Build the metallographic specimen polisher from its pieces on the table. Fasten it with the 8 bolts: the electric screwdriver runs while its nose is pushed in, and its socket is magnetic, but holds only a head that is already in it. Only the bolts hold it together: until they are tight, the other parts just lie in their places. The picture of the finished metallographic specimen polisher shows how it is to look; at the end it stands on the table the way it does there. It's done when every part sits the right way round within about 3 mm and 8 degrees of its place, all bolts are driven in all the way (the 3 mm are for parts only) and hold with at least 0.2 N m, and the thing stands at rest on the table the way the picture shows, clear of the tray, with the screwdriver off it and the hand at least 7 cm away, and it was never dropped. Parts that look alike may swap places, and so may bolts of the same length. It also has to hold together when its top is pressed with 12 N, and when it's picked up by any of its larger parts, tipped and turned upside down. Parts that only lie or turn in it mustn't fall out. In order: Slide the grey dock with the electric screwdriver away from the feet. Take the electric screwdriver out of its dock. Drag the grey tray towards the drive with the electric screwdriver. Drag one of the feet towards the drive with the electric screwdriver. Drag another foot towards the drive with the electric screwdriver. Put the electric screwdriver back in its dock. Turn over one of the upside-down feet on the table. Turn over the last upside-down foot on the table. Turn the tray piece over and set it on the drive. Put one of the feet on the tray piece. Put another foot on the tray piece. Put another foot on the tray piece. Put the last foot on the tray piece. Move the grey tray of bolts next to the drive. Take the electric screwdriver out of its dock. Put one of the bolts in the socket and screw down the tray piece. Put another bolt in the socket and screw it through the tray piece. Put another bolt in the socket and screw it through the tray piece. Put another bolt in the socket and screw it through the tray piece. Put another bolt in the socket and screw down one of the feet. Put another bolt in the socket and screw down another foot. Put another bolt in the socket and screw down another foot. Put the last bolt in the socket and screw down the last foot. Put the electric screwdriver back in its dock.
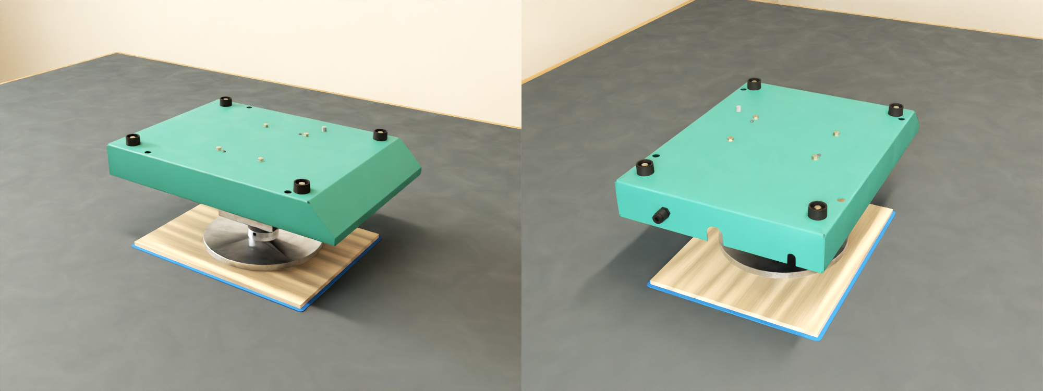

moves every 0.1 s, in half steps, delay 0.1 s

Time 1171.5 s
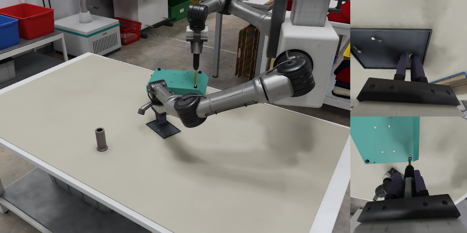C532 R527648625501599511600500493028e566610691 L485725593506600503456500590017e515663519

R503504501
hold
hold
L500500500500500500497
hold
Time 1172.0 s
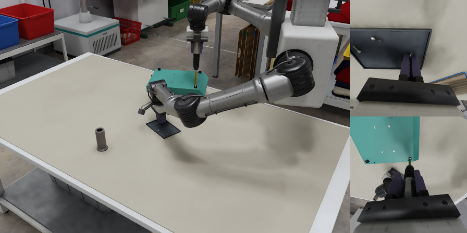C532 R527648626500599511600501492028e566610692 L485725593506600503456500590002e515663519

hold
L500500500500500500514
R500498500500500500500 L500500500500500500504
hold
hold
hold
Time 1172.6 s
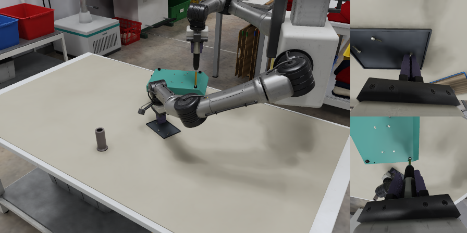C532 R527648626500599511600501492028e566610692 L485725593506600503456500590006e515663519

hold
hold
hold
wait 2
R500500500
R502502499 L499500498
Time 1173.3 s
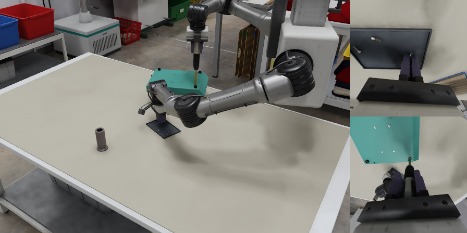C532 R527648626500599511600501492028e566610692 L485725593506600503456500590002e515663519

R504504499 L499500496499502498500
R504502499502500499500
L498500501
hold
hold
